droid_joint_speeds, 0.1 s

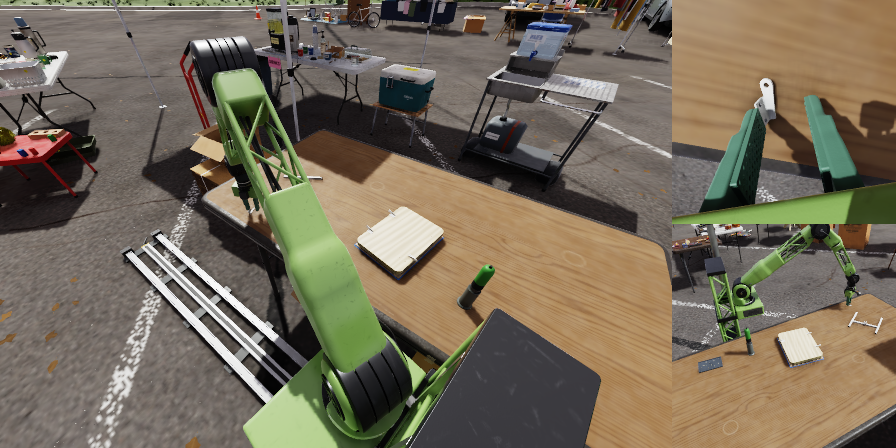R joints 13 52 97 0 31 39, 887 -194 18, 0 0 -100, -79 -61 0, 36. Torso joints 626. Base. Camera -1 138 790, 51 -49 -71, -70 -72 0

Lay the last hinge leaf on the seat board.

[-0.01, 0.03, -0.01, 0.00, -0.02, 0.01, 0.66, 0.000, 0.000, 0.000, 0.00]
